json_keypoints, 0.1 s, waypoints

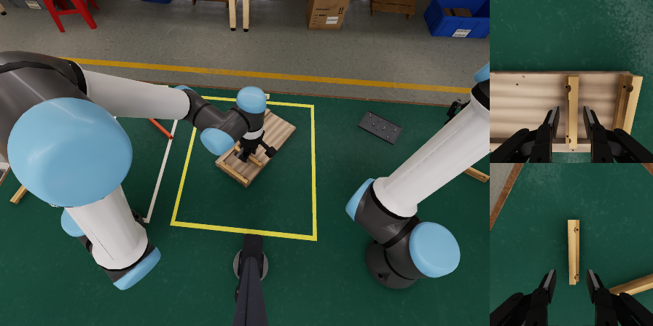R 542 -695 65, -1 1 -100, -80 -60 0, 46. L 362 39 50, 1 0 -100, -85 53 -1, 37. Camera -96 7 845, 47 5 -88, 11 -99 0
{"right": {"points": [542.8, -695.5, 185.2, 568.4, -675.0, 65.2, 515.6, -714.6, 65.3]}, "left": {"points": [361.0, 38.2, 169.6, 338.1, 53.9, 49.4, 386.0, 23.6, 49.7]}}

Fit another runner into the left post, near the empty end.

{"right": {"points": [548.0, -711.5, 158.0, 574.4, -691.2, 38.1, 520.9, -729.9, 38.0]}, "left": {"points": [359.1, 37.6, 209.8, 336.5, 53.5, 89.7, 384.3, 23.1, 90.0]}}
